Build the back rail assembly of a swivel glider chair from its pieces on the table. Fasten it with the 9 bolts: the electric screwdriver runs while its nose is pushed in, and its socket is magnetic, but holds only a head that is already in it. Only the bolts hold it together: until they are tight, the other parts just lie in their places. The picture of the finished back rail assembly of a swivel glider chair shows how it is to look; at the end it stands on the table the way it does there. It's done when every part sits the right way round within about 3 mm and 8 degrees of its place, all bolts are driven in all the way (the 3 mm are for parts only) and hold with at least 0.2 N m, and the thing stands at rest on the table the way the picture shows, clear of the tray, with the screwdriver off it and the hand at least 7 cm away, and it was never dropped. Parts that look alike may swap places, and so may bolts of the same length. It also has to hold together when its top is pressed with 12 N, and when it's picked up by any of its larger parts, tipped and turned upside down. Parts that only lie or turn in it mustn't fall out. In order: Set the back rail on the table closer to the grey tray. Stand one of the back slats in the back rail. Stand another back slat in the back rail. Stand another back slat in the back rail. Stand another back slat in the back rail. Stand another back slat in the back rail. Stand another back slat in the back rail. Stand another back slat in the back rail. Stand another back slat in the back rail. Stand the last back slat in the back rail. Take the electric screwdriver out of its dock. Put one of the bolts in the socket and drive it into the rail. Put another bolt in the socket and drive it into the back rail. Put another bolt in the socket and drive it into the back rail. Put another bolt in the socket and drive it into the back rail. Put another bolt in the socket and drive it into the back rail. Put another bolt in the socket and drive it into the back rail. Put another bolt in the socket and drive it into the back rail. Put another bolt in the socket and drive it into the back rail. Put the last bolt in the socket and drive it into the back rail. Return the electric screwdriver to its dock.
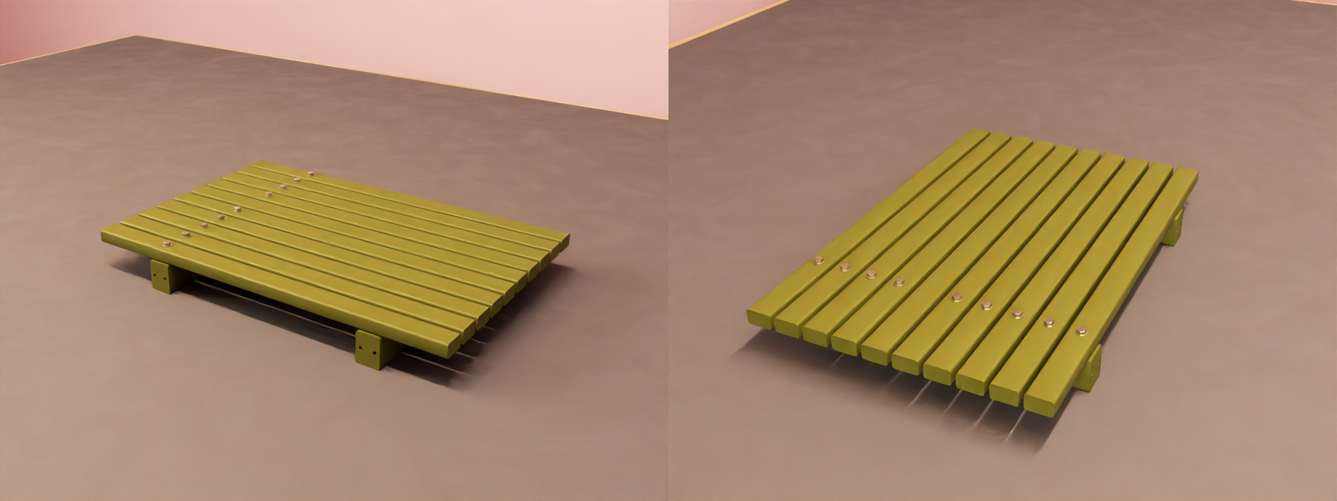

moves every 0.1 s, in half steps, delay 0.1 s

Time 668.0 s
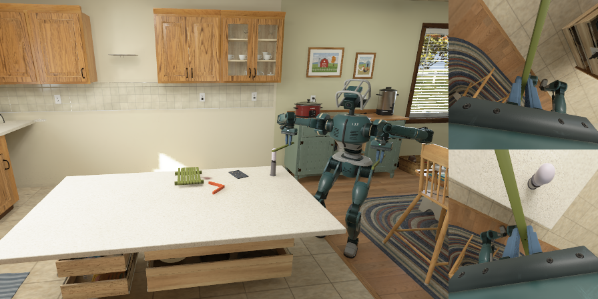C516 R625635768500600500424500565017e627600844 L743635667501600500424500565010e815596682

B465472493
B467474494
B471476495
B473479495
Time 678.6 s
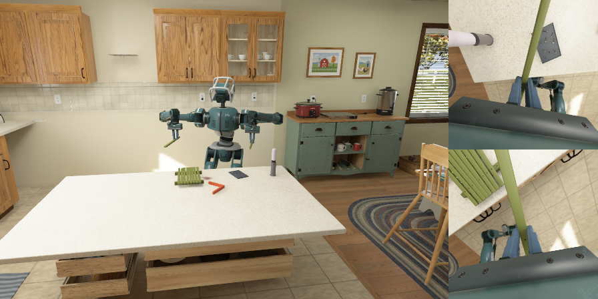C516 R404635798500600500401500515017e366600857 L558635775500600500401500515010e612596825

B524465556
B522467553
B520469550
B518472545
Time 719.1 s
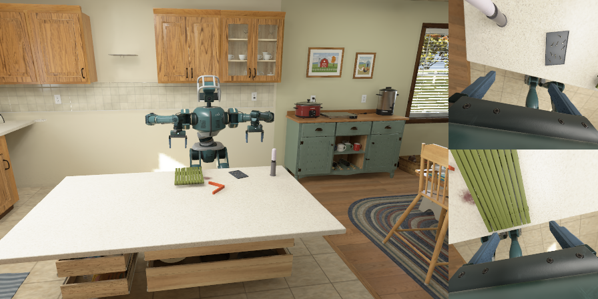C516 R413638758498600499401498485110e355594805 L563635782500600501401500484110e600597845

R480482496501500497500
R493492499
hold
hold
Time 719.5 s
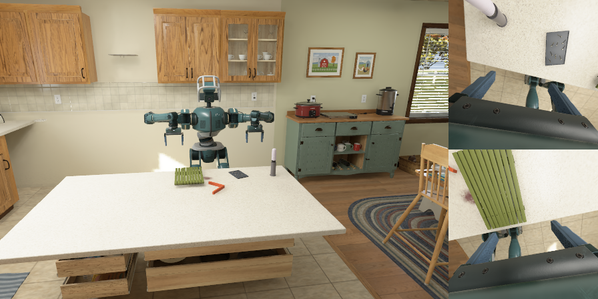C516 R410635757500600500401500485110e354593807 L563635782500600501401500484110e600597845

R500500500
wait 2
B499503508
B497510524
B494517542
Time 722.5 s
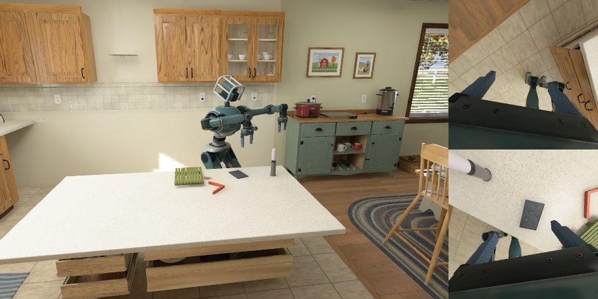C516 R545635757500600500439500420110e471593753 L638635881500600501441500420110e621597952

hold
hold
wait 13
R500500500500500500460
R509500500500500500460
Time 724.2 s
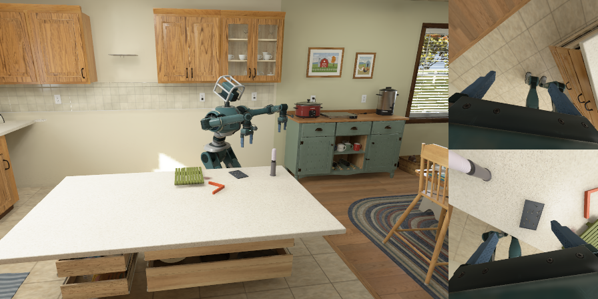C516 R546635757500600500440500420110e471593753 L638635882500600501441500420110e621597952

R522502499500500500460
R543504498500502500460
R567504498500502500468
R585506498500504500500
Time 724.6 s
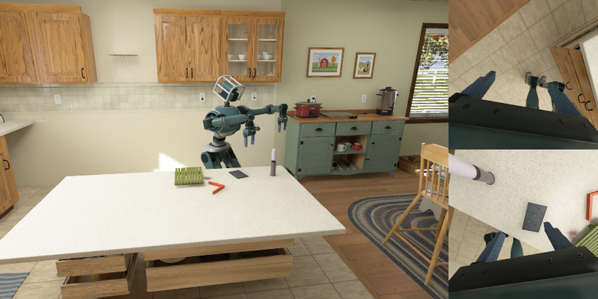C516 R554635757500600500439500421074e480592753 L638635881500600501441500420110e621597952

R596506498
R600504498500504500500
R599500501
R597500500499504498500
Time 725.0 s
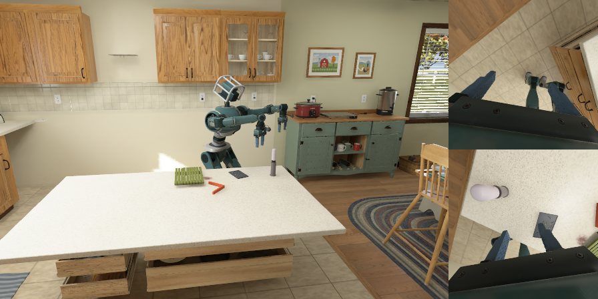C516 R577636756499600500437500423060e501591755 L638635881500600501441500420110e621597952

R595500496
R585502494497502499500
R570502494497502499500
R549502497499502498500
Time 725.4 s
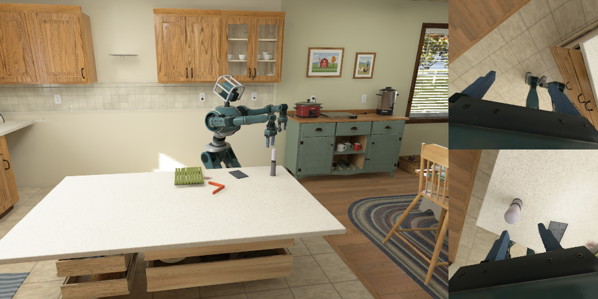C516 R593636755499600499435499424060e518591762 L638635882500600501441500420110e621597952

R532502498
R519500498
hold
hold
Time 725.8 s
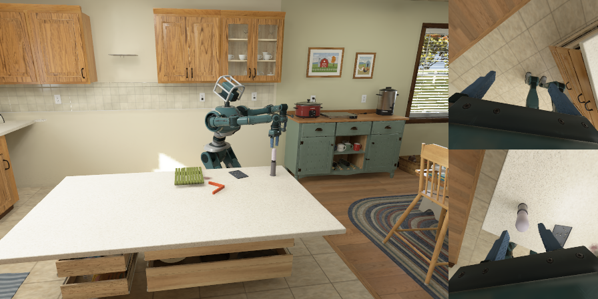C516 R597637755500600499435500424060e523591765 L638635882500600501441500420110e621597952

hold
hold
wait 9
R501500502500500500505
R503498503
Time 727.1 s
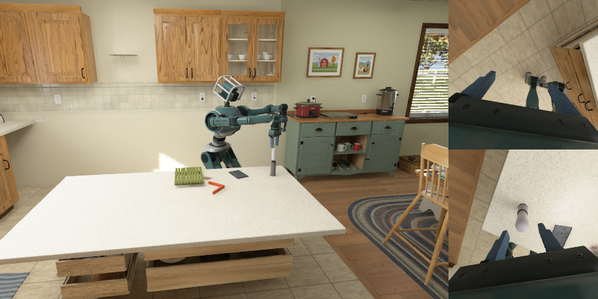C516 R597637755500600499435500424064e523591765 L638635882500600501441500420110e621597952

R504510505
R504540505501500502497
R503568503
R502574499500500500500e498526495
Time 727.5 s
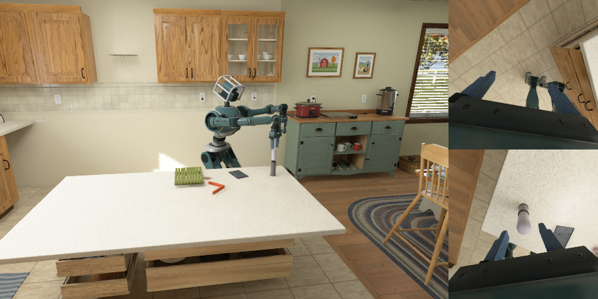C516 R598644756499600500435499424062e524595765 L638635882500600501441500420110e621597952

R499566498
R497554499
R497546499
R497532499
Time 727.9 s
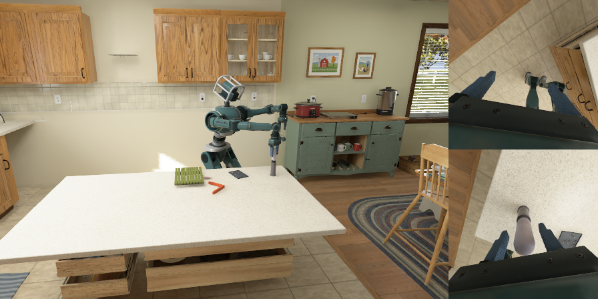C516 R598656756500600499435499424062e523599764 L638635881500600501441500420110e621597952

R500522500
R500510500
hold
hold
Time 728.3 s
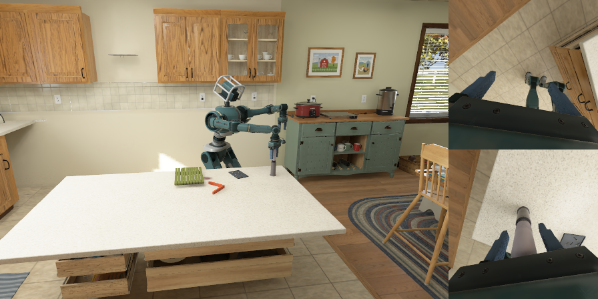C516 R598659756500600499435499424062e523601764 L638635882500600501441500420110e621597952

R500500500500500500460
R500500500500500500460
R500500500500500500460
R500500500500500500460
R500500500500500500460
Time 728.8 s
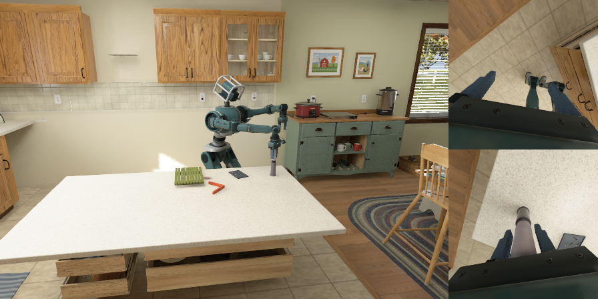C516 R598659756500600499435499424037e523601764 L638635882500600501441500420110e621597952

hold
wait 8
R502494499
R502480499
R502462499
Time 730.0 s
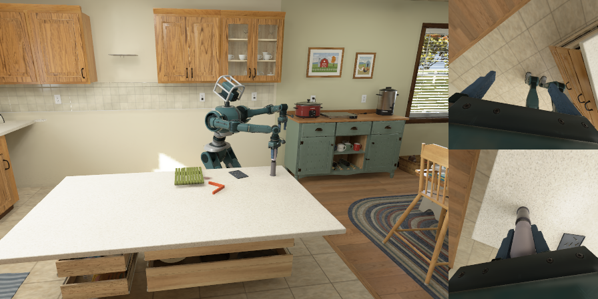C516 R598659756500600499435499424033e523600764 L638635881500600501441500420110e621597952

R500444500
R500428500
R501410502
R499396503
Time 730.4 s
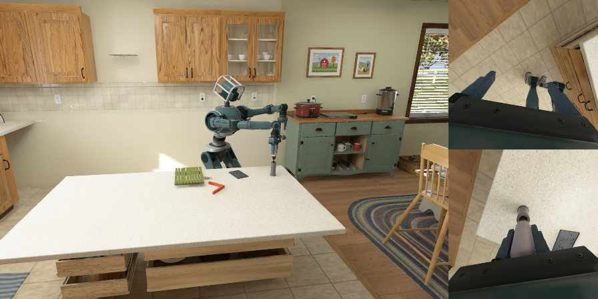C516 R598644756500600500435500424033e523594765 L638635881500600501441500420110e621597952

R498392501
R483402501
R453426504500498500500
R422458503500496500500
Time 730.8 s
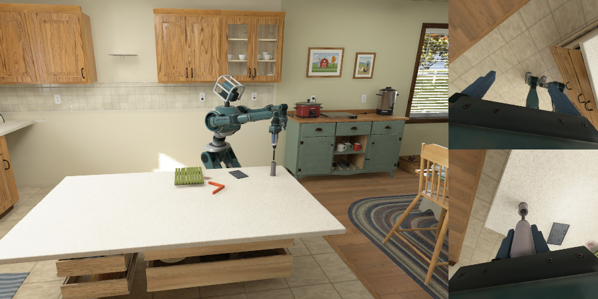C516 R596625756500600499435499424033e520585765 L638635882500600501441500420110e621597952

R404488502500496500500
R398504503
R397508501501496502500
R396506499
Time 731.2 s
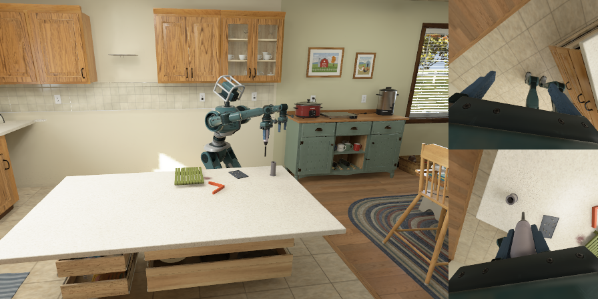C516 R576623757500600499437499422033e500586756 L638635881500600501441500420110e621597952

R396510499503496501500e397512481
R402512501
R416510503500496500500
R435506503
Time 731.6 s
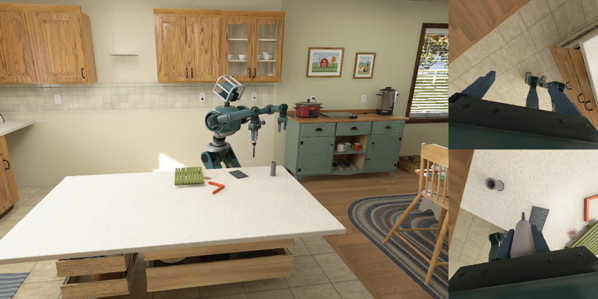C516 R555625756500600500439500421033e480589753 L638635881500600501441500420110e621597952

R457502502
R474500501
R487500501501500502500
hold
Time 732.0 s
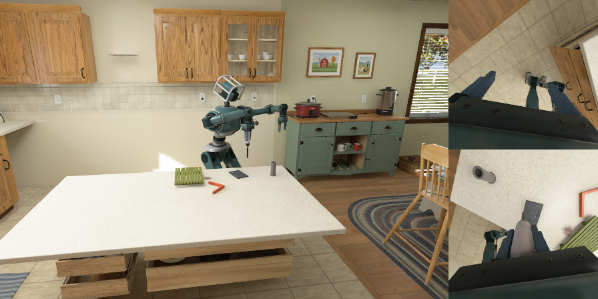C516 R546625757500600499440500420033e474590753 L638635881500600501441500420110e621597952

hold
hold
hold
B499499498
B492495489
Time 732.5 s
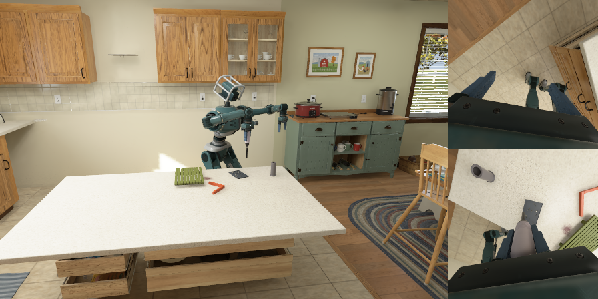C516 R546626757500600499440499420033e473590753 L638635881500600501440500420110e621597952

B481489475
B469482459
B459476446
B452472436
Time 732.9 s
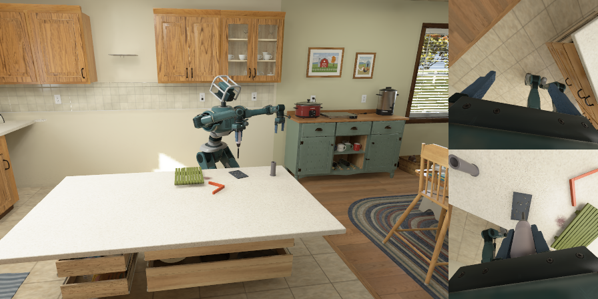C516 R519626755499600500431499427033e446590759 L624635869499600501432500427110e614597941

B447470430
B445470428
B447471430
B453473436
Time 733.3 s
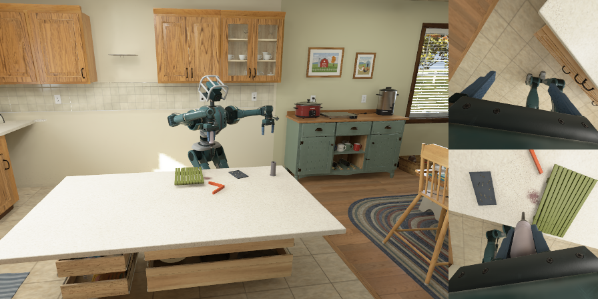C516 R466626759500600500418500443033e396590779 L592635849500600501418501442110e598597921

B461478447
R504498498 B471483461
B483490477
B495495490
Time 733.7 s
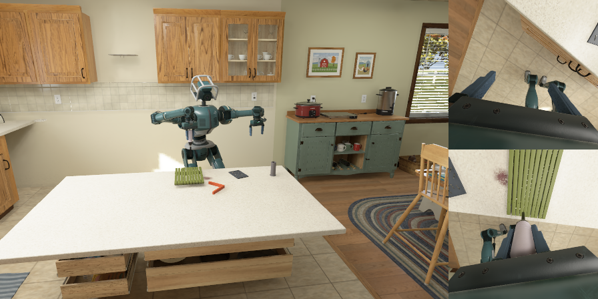C516 R435625767500600499411500454033e369590795 L572635841500600501412501453110e587597912

B503495490
B508489479
B511480465
B514472454
